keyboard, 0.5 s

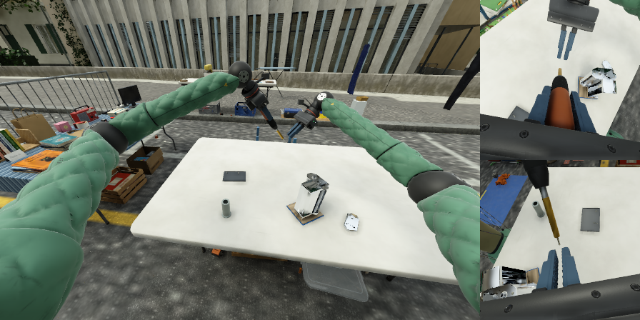R 254 348 733, -67 72 -21, -29 1 96, 8. L 122 238 690, 58 79 19, 30 1 -95, 30. Base. Camera 684, 0 56 83, 100 0 0

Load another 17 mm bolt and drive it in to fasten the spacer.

R> d46 r14 s35 k7 e13 l11 z16 L> x30
